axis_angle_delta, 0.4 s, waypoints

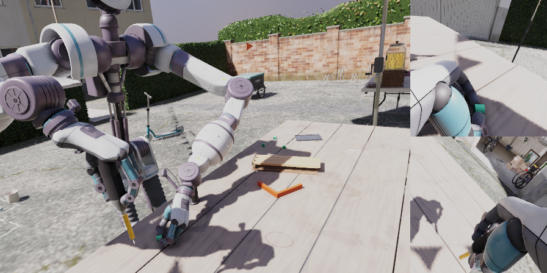R 559 -429 1080, 0 0 -100, 91 42 0, 25, tips 23 35 153, 34 79 153, 9 82 153. L 413 -239 760, -35 -58 -73, -86 51 0, 7, tips 25 -37 133, 27 -75 135, 8 -54 91. Base. Camera 1046 -700 1352, -61 73 -31, 78 61 -11

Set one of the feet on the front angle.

right position: 0.0 0.0 0.2; gripper: 1.0; thumb: 0.1 2.7 -0.9; index: -0.2 -1.0 -0.3; middle: 0.0 -1.2 -0.4
left position: 0.0 0.0 0.0; rotation: -0.67 -0.74 -0.08 0.1; gripper: 0.2; thumb: 0.0 -0.3 -0.1; index: 0.1 0.3 -0.1; middle: 0.1 0.1 -0.6
base: 0.0 0.0 0.0
